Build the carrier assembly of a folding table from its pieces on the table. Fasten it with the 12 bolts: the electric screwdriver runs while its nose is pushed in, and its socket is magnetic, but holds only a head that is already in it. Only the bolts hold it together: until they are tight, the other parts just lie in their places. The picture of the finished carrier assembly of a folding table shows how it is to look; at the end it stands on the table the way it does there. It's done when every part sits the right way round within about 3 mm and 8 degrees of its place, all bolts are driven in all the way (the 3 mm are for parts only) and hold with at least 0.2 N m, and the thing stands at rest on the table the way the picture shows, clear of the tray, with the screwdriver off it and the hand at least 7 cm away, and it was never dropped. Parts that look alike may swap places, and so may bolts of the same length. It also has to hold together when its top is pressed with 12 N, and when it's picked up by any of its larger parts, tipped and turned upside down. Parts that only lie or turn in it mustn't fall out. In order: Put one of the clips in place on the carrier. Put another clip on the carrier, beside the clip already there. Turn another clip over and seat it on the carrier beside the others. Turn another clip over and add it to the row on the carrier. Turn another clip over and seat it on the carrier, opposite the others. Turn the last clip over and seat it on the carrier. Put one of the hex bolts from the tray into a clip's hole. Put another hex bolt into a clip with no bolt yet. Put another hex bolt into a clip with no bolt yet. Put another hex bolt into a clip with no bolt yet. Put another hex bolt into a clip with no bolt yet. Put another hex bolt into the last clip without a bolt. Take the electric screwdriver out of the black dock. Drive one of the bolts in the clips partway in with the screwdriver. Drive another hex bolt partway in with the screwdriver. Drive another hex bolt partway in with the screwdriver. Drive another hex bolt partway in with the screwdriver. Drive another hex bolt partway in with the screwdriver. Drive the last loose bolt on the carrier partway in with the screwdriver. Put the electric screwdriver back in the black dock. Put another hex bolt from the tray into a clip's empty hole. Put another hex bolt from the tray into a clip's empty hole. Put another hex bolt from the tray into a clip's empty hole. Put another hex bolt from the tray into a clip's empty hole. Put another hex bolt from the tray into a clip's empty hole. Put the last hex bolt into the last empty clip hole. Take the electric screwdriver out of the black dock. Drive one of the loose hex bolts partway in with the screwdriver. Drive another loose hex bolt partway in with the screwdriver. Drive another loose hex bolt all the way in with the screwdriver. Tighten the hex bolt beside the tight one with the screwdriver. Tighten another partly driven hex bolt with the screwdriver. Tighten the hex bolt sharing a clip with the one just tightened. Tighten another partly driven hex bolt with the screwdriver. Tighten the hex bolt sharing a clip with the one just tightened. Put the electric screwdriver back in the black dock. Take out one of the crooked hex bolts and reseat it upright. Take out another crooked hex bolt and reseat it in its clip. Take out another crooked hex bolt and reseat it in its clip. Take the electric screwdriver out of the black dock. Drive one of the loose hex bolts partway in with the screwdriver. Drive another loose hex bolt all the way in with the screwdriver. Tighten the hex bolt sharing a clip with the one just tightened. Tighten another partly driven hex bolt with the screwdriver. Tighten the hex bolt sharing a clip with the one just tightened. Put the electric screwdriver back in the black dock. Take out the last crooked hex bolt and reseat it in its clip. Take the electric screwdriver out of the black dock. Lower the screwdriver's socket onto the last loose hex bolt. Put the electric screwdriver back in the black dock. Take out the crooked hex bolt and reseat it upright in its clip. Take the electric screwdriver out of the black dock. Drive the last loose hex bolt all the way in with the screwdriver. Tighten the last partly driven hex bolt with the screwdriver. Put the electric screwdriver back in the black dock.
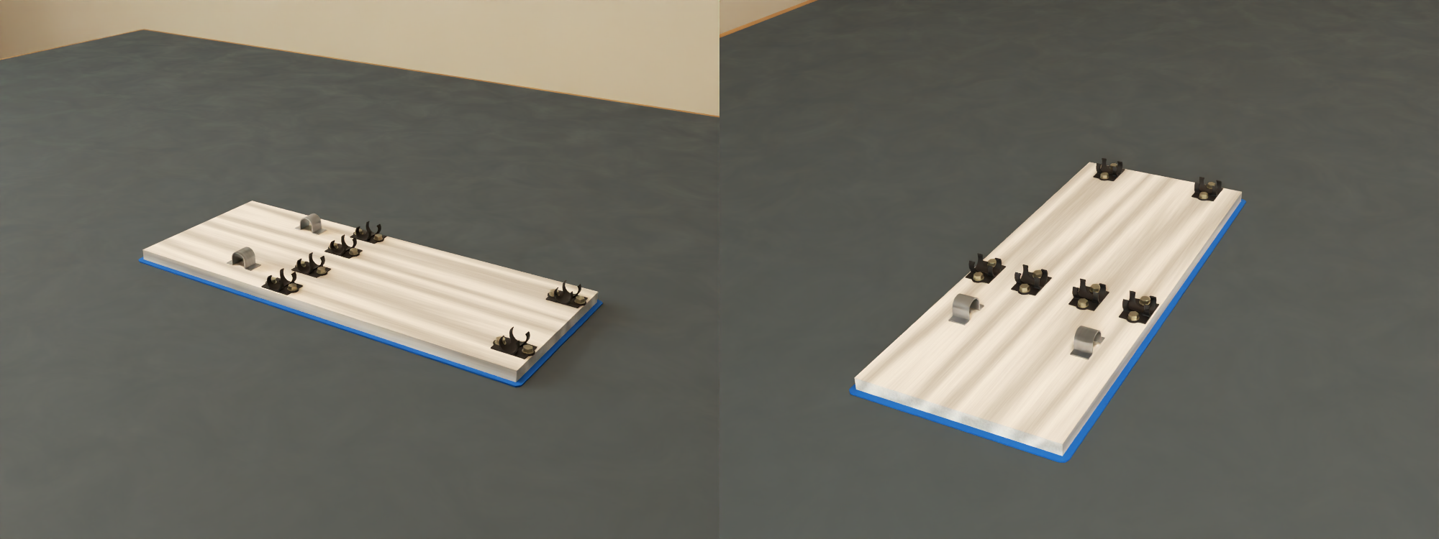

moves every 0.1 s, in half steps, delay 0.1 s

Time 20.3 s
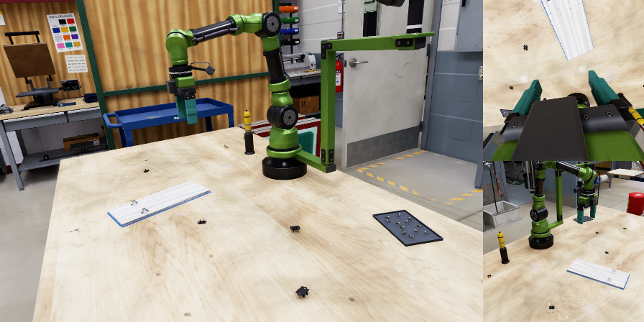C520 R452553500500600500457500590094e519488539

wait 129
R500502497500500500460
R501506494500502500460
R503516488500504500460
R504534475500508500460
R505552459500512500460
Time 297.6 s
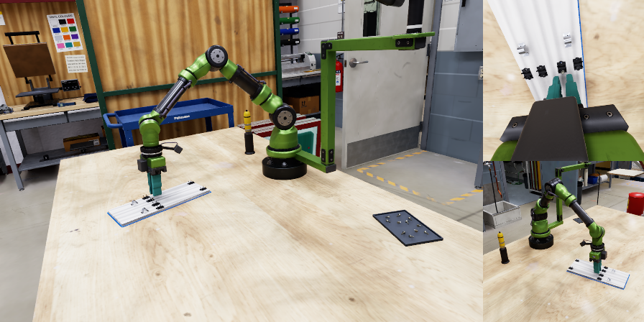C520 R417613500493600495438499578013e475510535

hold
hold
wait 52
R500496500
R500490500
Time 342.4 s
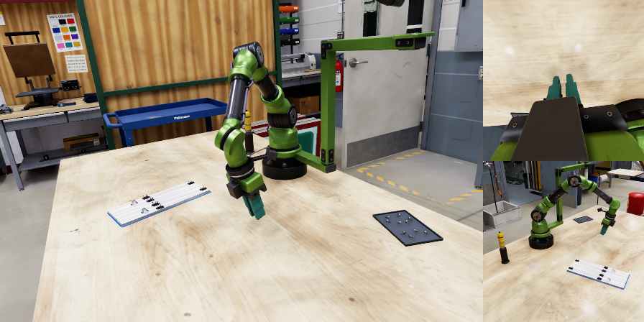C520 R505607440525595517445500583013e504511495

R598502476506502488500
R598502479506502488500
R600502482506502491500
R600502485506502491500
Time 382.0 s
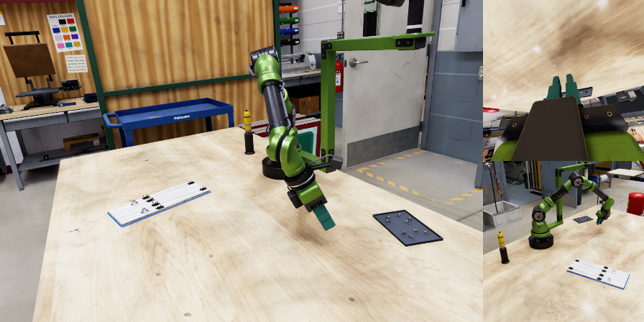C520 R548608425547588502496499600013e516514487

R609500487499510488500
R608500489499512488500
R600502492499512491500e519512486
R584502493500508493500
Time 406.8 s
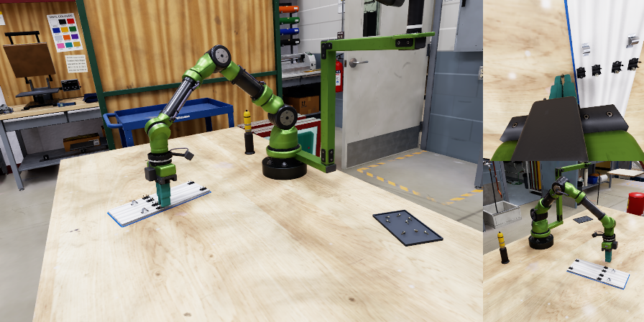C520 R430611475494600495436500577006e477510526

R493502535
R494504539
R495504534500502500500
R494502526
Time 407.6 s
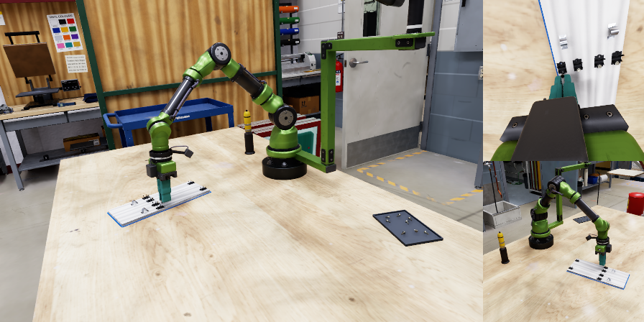C520 R428613485494600495437500578006e477509531

R500510500
hold
R500502500
hold
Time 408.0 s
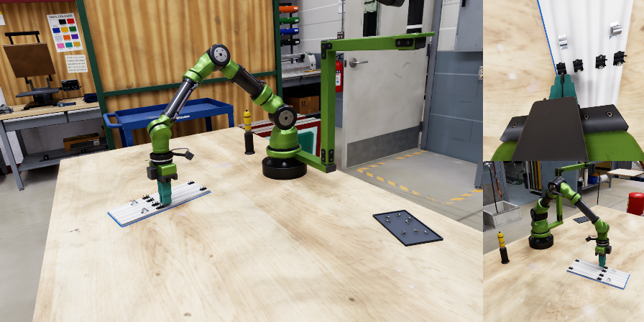C520 R428614485494600495437500578006e476510531

hold
hold
Re510496480
hold
hold
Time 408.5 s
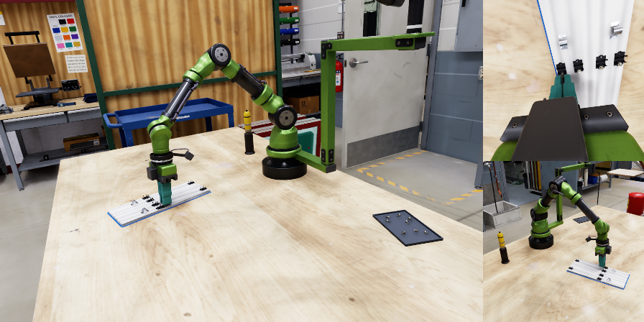C520 R428614485494600495437500578006e478509529

hold
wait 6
R500500500500498500500
R500500500500496500500
R500502500500496500500
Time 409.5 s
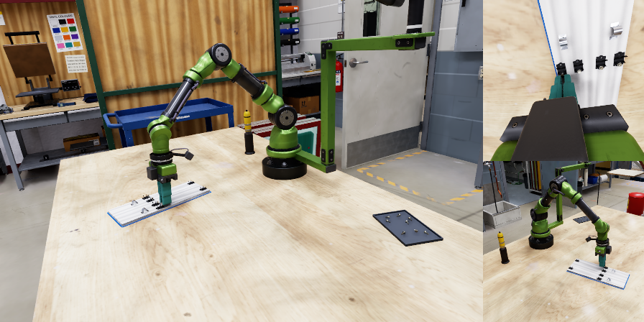C520 R428614485494600495436500577006e478509529

R500504500
R500504500
R500504500
R500504500
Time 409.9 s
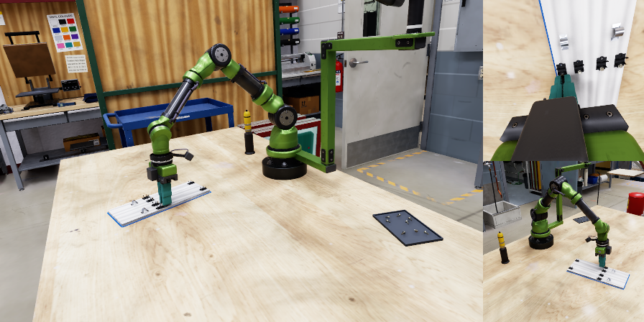C520 R428615485494600495435500576006e477509529

hold
hold
hold
hold
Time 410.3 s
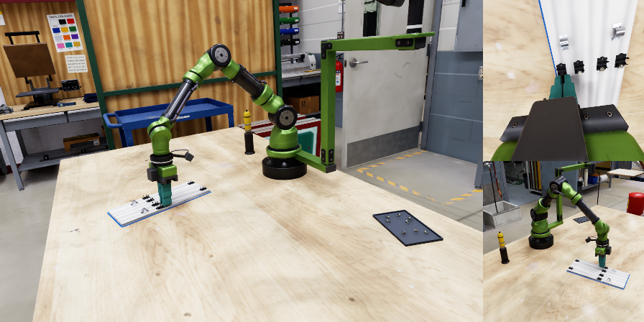C520 R428615485494600495435500576006e477510529

Re506498491
hold
hold
hold
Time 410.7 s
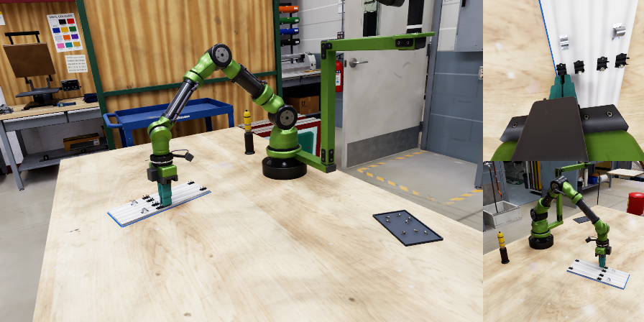C520 R428616485494600495435500576006e478509527

hold
hold
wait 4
R502500499500502500500
R502502499500504500500
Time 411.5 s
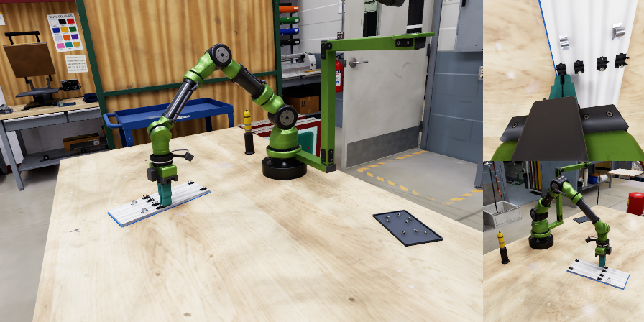C520 R428615485494600495436500577006e478509527

hold
R500504500
R500506500
hold
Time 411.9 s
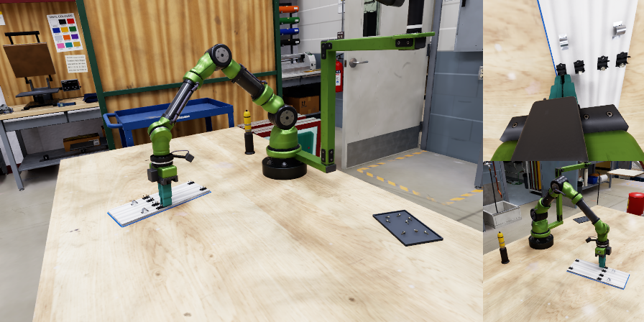C520 R428616485494600495437500577006e478510527

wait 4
Re503500490
hold
hold
hold
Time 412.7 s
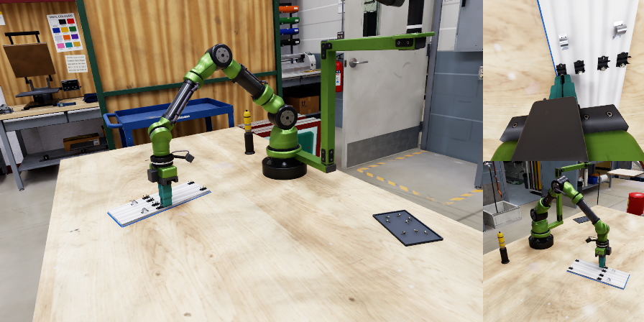C520 R428616485494600495437500577006e478509526

hold
R500500500500500500515
R500500500500500500507
hold
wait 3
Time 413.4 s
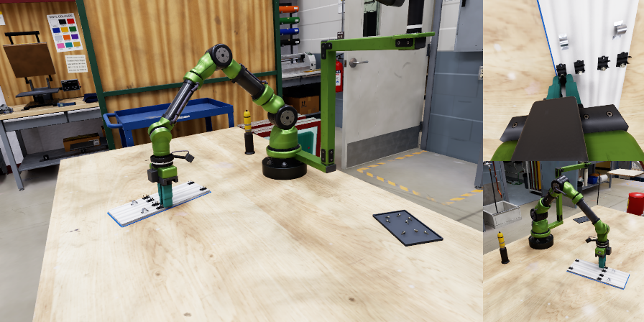C520 R428616485494600495437500577013e478509526

hold
R500496500
R500490500
R500484500
R500484500
R501490502
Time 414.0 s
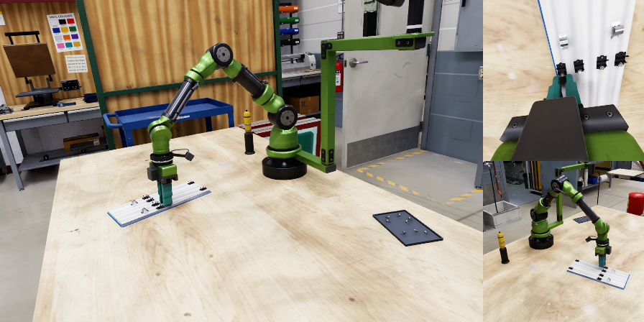C520 R428614485494600495437500577013e480508527

R501494502
hold
hold
hold
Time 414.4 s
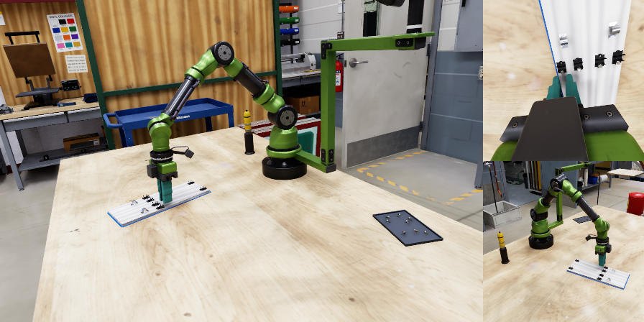C520 R429613486494600495437500577013e480508527

hold
Re507498485
hold
R500500497
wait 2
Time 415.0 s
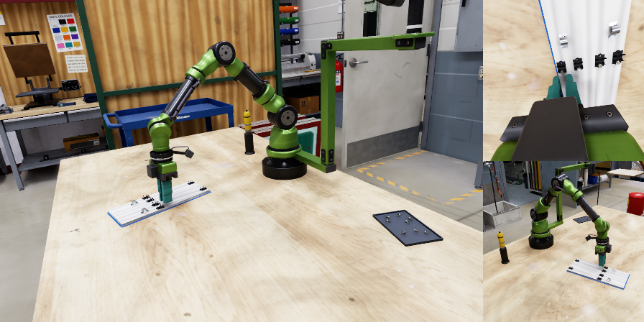C520 R429613485494600495437500577013e481507525

R500500500
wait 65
R500494500
R500488500
R500476500
R503464498
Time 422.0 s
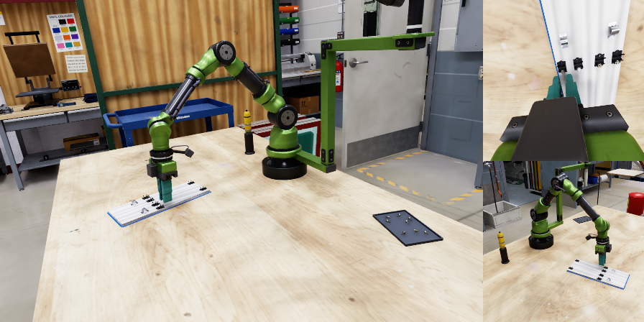C520 R429611485494600495437500577013e482506526

R518468487503500498500
R537482476507500493500
R559494462511502487500
R577498449513504483503
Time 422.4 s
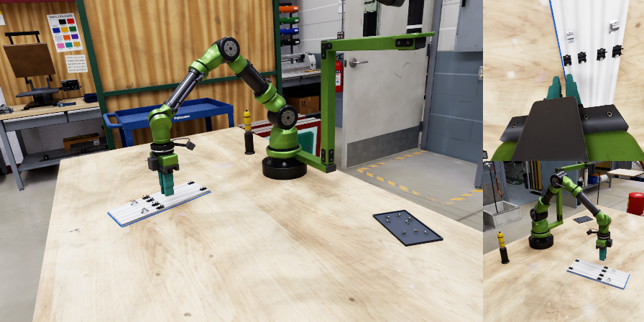C520 R434606482497600499437499577013e486504523

R588500441513504481500
R594502439513506481500
R597502442514506482500
R598502444514508482496
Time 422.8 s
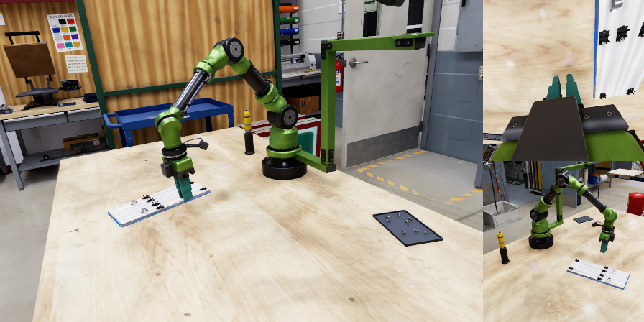C520 R453606469511599508440500580016e489506514

R596500445513510481500
R597500450512512482500
R598502454510514483500
R599502456509516481500
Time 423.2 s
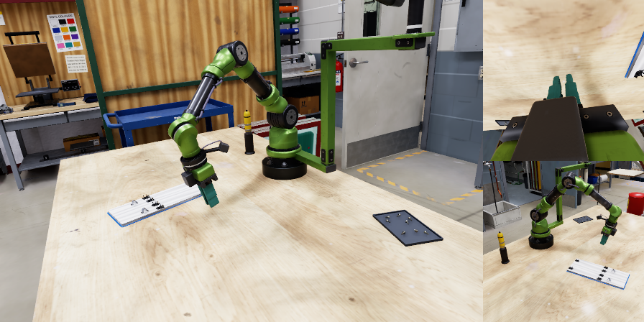C520 R474606458524596517446499584012e492509506

R598502459507518483500
R598502461507520485500
R600504467507524485500
R601502472505526486500
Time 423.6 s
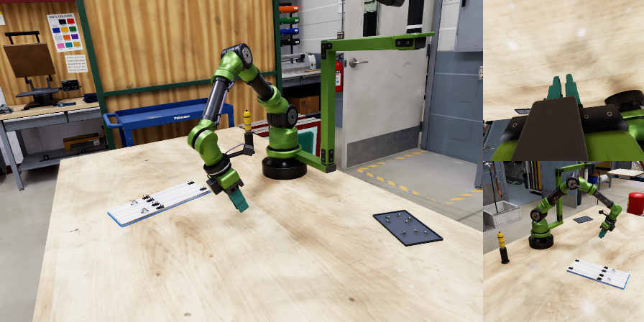C520 R495606450538591518458500591012e495511500

R601502476503530488500
R601502479502532489500
R602502483500536490500
R601500486501538492500
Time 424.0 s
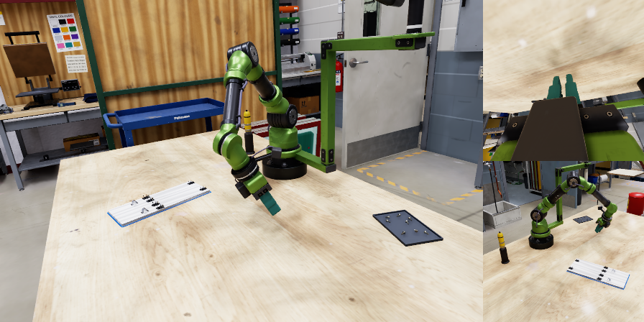C520 R517607445549587510480500598012e501508499

R603500489501540492500
R603502492500542493500
R604502497498546494500
R603502499498548497500
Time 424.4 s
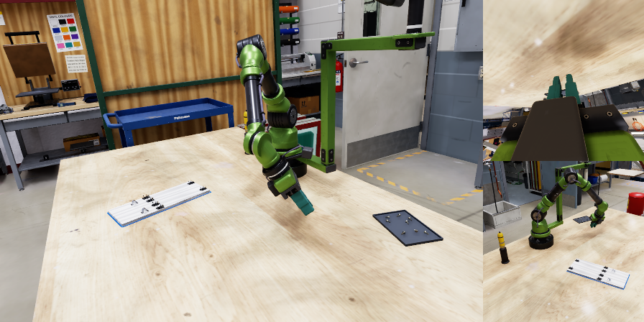C520 R539607443554584495510500599012e508504502

R603504502498550497500
R602504505498550497500
R601504506498550497500
R598502506499550498500
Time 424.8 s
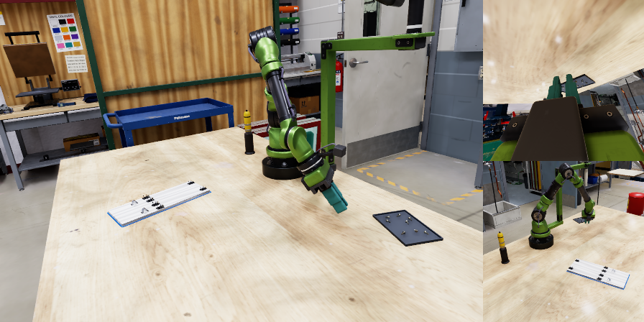C520 R562608444550583474545500589012e517500504

R584504506499544498500
R564504506499536498500e474524472
R537510503500522500500e468532466
R519516499500510500500
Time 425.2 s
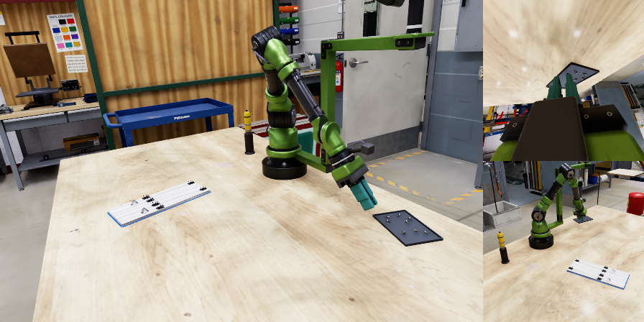C520 R578609445541582460570500572012e515504499

R506516498500504500500
R503512498
hold
R500502500
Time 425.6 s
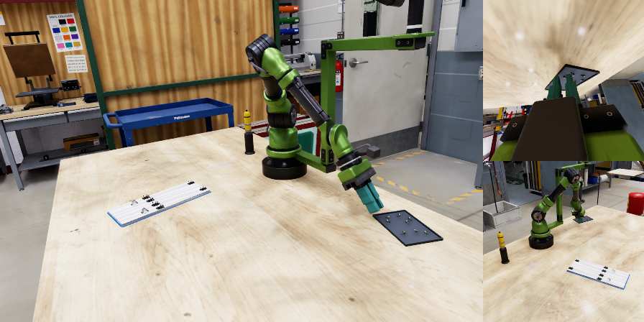C520 R579612445540582459572500570012e512508495

hold
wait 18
R502500499
R504502495
R511502487
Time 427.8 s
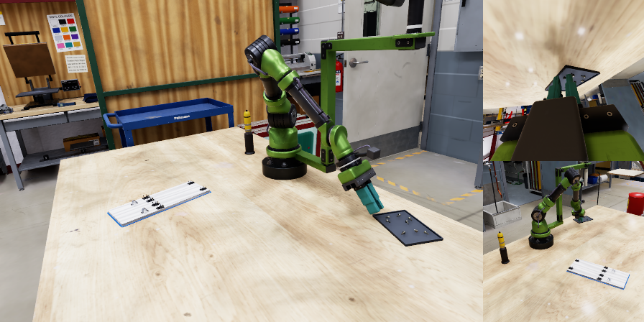C520 R580612445540582459572500570012e512508495

R519502482
R524504478
R524504475
R520502480
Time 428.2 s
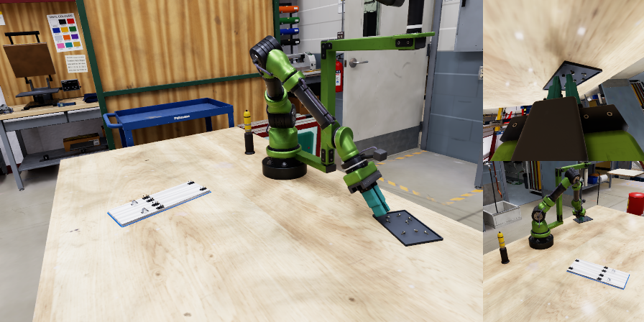C520 R584613441540582460572500570012e517509492

R514502485
R507504493
R503508498
R502508499
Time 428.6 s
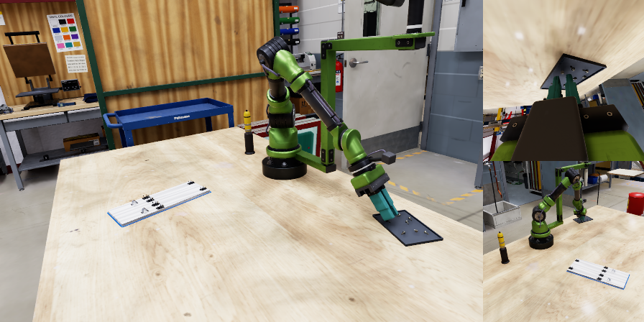C520 R586614438540582460571500570012e519510490

R500508500
R500506500
R500504500
hold
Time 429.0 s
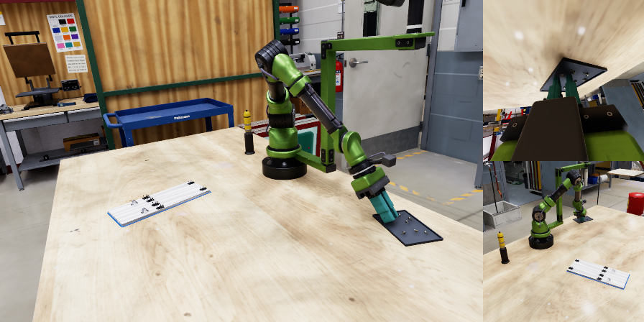C520 R586616438540582459571500570012e518512489

hold
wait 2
Re510494503
Re510494503
Re504498502
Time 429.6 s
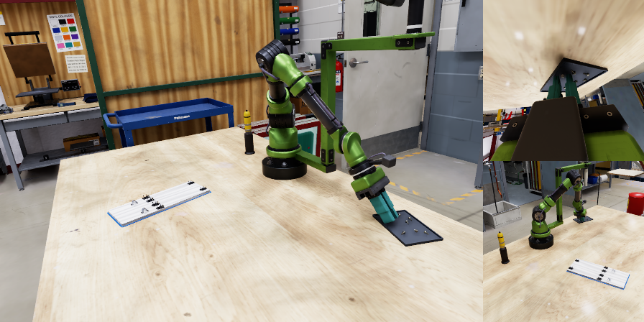C520 R586616438540582459571500570012e519511489

Re500500500
Re500500500
Re500500500
Re500500500
Re500500500
Re500500500
Re500500500
Re500500500
Re500500500
Re500500500
Re500500500
Re500500500
Re500500500
Re500500500
Re500500500
Re500500500
R500500500500500500496e500500500
Re500500500
Re500500500
Re500500500
R500500500500500500497e500500500
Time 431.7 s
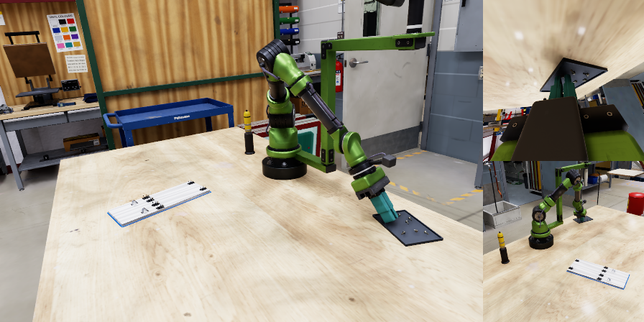C520 R586616438540582459572500570007e519511489

Re500500500
Re500500500
Re500500500
Re500500500
Re500500500
Re500500500
Re500500500
Re501500502
R500498500
R500494500
R500488500
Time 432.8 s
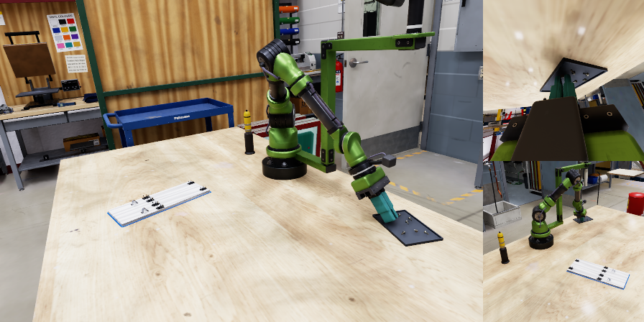C520 R586615438540582459571500570006e520510490

R500484500
R502488499499492498500
R503496500500482500500
R506498498500468500500e561478520
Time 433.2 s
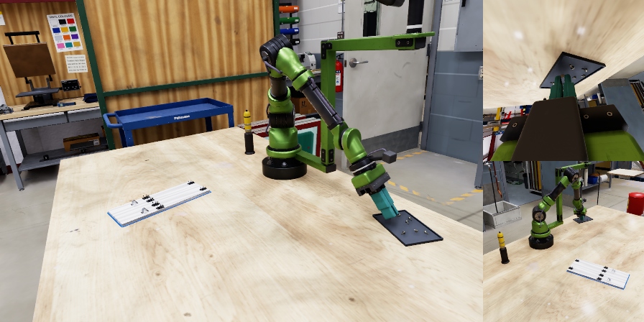C520 R586613438542582461569499573006e524507493

R510494497499456498500
R504498499500450500500e515506494
R504500499500450500500e490516480
R503504500501458502500e484520477
